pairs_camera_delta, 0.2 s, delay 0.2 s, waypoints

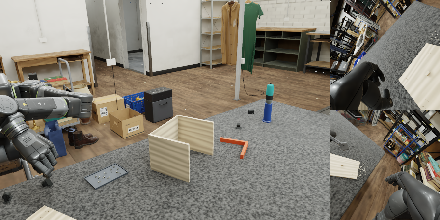R -714 83 607, 4 93 36, 57 27 -78, 96, tips 15 -12 123, 21 106 124, 4 106 125, -13 107 122, -28 104 102. L -348 190 742, 22 84 50, -77 -16 61, 12, tips 17 -27 106, 18 -64 107, 6 -44 73, -10 -40 66, -21 -39 59. Base. Camera 600, -4 -93 -35

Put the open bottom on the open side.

R: position x=+0 y=+0 z=+0 | L: position x=-29 y=+99 z=-28 rotation rx=+4.9 ry=-6.4 rz=-8.2 grip=-5 thumb thumb_x=+1 thumb_y=-3 thumb_z=-1 index index_x=-1 index_y=-1 index_z=+0 middle middle_x=+0 middle_y=+0 middle_z=+0 ring ring_x=+0 ring_y=+0 ring_z=+0 little little_x=+0 little_y=+0 little_z=+0 | base forward=+0 left=+0 turn_left=+0.0
